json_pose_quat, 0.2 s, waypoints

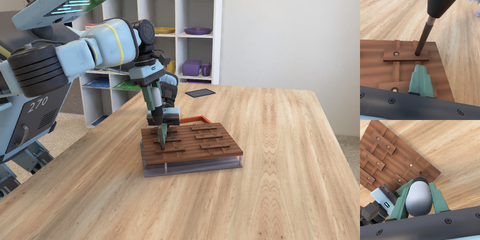R 540 -63 981, 20 0 -98, -23 -97 -5, 36. L 540 -14 835, 16 -82 -55, -98 -18 -3, 0. Base. Camera 837 -895 1286, -24 90 -38, 97 25 -1
{"right": {"position": [0.540, -0.063, 0.981], "rotation": [0.014, -0.988, 0.119, -0.098], "gripper": 0.036}, "left": {"position": [0.540, -0.014, 0.835], "rotation": [0.294, 0.672, -0.570, 0.370], "gripper": 0.000}, "base": [0.000, 0.000, 0.000]}

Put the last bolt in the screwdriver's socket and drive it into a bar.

{"right": {"position": [0.541, -0.069, 0.980], "rotation": [0.024, -0.987, 0.125, -0.095], "gripper": 0.000}, "left": {"position": [0.538, -0.014, 0.808], "rotation": [0.285, 0.684, -0.576, 0.344]}}
